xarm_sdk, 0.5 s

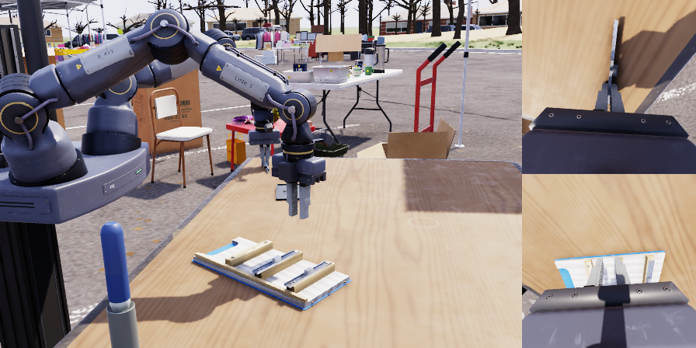R 621 -99 861, -1 -1 -100, 85 -52 0, 20. L 386 649 772, 0 0 -100, -94 -33 0, 4. Base. Camera 775 -1106 1231, -22 94 -27, 98 22 -4
right.set_servo_cartesian([621.3, -98.9, 861.3, -180.0, 0.8, 58.6])
right.set_gripper_position(151)
left.set_servo_cartesian([386.1, 649.1, 772.0, 180.0, -0.2, -70.9])
left.set_gripper_position(30)
base.move(0.0, 0.0, 0.0)

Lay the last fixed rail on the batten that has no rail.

right.set_servo_cartesian([590.0, -76.1, 884.6, -176.8, -7.9, 76.6])
right.set_gripper_position(198)
left.set_servo_cartesian([387.3, 635.6, 801.3, 179.3, -0.8, -69.2])
base.move(0.1, -0.1, 0.0)
